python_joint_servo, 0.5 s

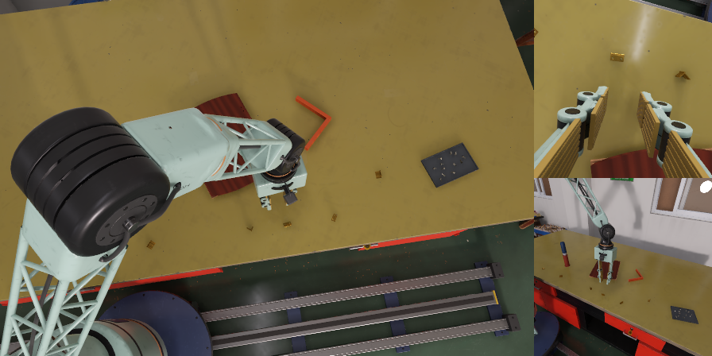R joints 55 34 116 -7 34 -55, 393 -551 92, -8 0 -100, -12 99 1, 41. Torso joints 25. Base. Camera 107 -487 1235, 30 -4 -95, -14 -99 -1
arm.servo_j([0.953, 0.587, 2.018, -0.122, 0.591, -0.967])
arm.gripper.move(0.041)
torso.move(0.025)
base.move(0.000, 0.000, 0.000)

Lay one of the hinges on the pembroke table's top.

arm.servo_j([1.018, 0.630, 2.052, -0.227, 0.526, -0.960])
